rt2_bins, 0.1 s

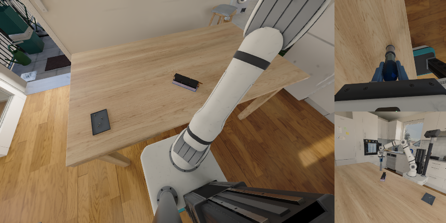R 343 -474 940, 0 0 -100, -98 18 0, 29. Base. Camera -13 126 1379, 48 -18 -86, -35 -94 0

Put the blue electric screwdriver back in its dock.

0 128 128 128 128 128 128 255 128 128 128
